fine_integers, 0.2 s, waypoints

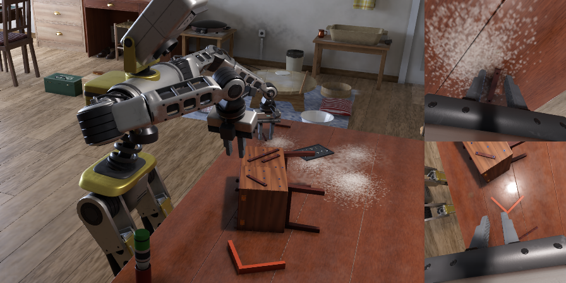R 410 -196 350, 0 34 -94, 100 -1 0, 23. L 255 663 16, 0 0 -100, -87 -49 0, 36. Base. Camera 767 -1263 885, -33 85 -41, 93 38 2
40978,-19629,35032,-20380,-20275,-3593,2268,25545,66325,1556,-27097,15864,-37,3568,0,0,0

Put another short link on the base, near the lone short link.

40990,-19639,35002,-20380,-20273,-3590,2268,25540,66318,1564,-27100,15870,-44,445,-5,0,-2
